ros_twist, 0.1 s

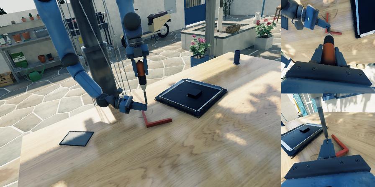R 495 35 836, 62 75 -23, 77 -63 0, 2. L 510 42 1032, 22 -9 -97, 38 92 0, 38. Base. Camera 1183 -272 1342, -80 35 -49, 47 87 -16

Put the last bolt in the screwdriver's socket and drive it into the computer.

right_twist: {linear: {x: 0.000, y: 0.000, z: 0.000}, angular: {x: 0.00, y: 0.00, z: 0.00}}
right_gripper: {position: 0.004}
left_twist: {linear: {x: -0.004, y: -0.007, z: -0.018}, angular: {x: 0.00, y: 0.00, z: 0.00}}
left_gripper: {position: 0.029}
cmd_vel: {linear: {x: 0.000, y: 0.000}, angular: {z: 0.00}}
